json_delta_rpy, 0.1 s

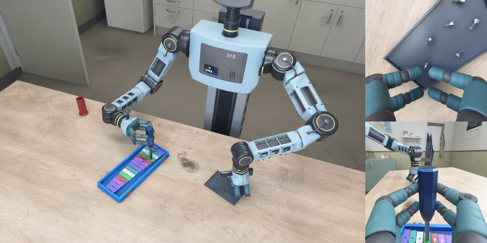R 435 -174 153, 17 98 -4, 99 -17 0, 21, tips 19 -17 129, 19 20 131, -19 20 131, -19 -17 129. L 418 220 9, -6 8 -99, -84 -54 1, 6, tips 18 11 109, 19 -11 109, -19 -11 109, -19 11 109. Base. Camera 1144 276 987, -68 -29 -67, -42 91 3

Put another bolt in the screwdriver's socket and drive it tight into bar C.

{"right": {"grip": 0.05}, "left": {"grip": 0.06}}
